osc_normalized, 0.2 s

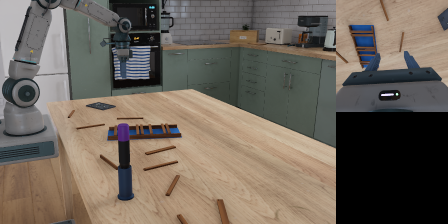R 510 121 237, 0 0 -100, 18 98 0, 68. Base. Camera 53 -1487 513, 38 89 -27, 92 -39 0

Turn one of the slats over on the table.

[0.089, 0.066, -0.253, 0.000, -0.002, -0.073, -0.17, 0.000, 0.000, 0.000]
